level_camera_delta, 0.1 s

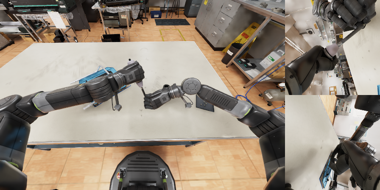R 18 427 274, -63 60 50, -63 -1 -78, 0, tips 18 40 106, 19 52 108, 7 44 64, -10 42 57, -22 41 52. L -27 316 377, 4 41 91, -98 21 -5, 0, tips 36 -62 104, 20 -35 72, 6 -34 71, -9 -29 67, -21 -28 66. Base. Camera 1251, 0 81 59, 100 0 0

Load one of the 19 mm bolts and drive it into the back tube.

R500500500t503518489i504483487m500500500r500499500l500500500 L500501500499500500500t499497498i501490483m500489484r499486486l500488481 B500500500
